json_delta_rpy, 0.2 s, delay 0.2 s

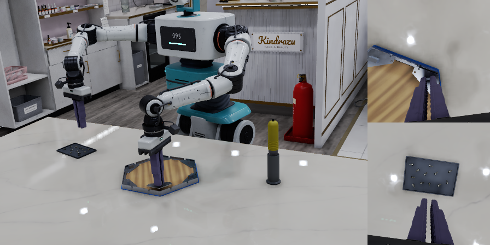R 512 -232 103, 0 0 -100, 5 -100 0, 8. L 591 321 42, 0 1 -100, 96 29 0, 7. Base. Camera 1464 1358 721, -66 -68 -34, -70 71 -7

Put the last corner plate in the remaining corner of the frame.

{"right": {"grip": 0.07}, "left": {"position": {"x": -1.1, "y": -0.9, "z": -4.2}, "rotation": {"roll": 0.0, "pitch": 0.0, "yaw": 0.5}, "grip": 0.00}}
